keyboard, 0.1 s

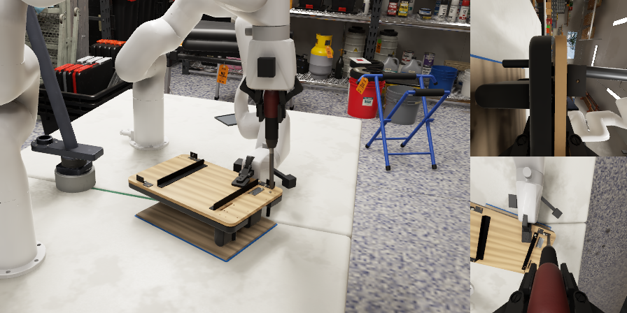R 95 329 998, 8 100 -5, 96 -9 -27, 33. L 42 528 1016, -39 2 -92, -1 -100 -1, 24. Camera 610, 2 40 91, 100 -5 0

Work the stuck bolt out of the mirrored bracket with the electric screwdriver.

R> s1 q4 x33 L> x24
